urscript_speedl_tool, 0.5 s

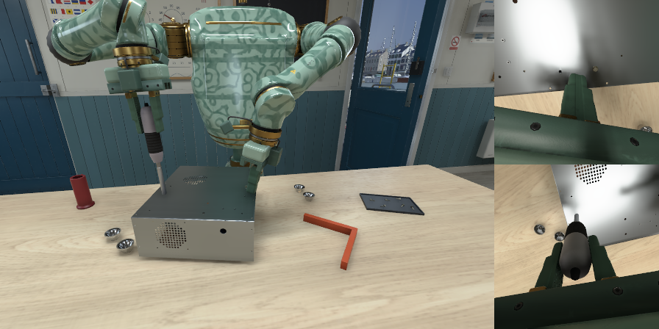R -210 96 494, 6 100 1, 100 -6 -7, 31. L 9 245 497, -20 98 8, 36 0 93, 0. Base. Camera 364, 0 35 94, 100 1 0

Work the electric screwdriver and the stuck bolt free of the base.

speedl(in_tool([0.000, 0.002, 0.002, 0.01, 0.00, 0.00]), a=5) # right
rq_move(149) # right
speedl(in_tool([0.000, 0.000, 0.000, 0.00, 0.00, 0.00]), a=5) # left
rq_move(254) # left
set_base([0.000, 0.000, 0.000])
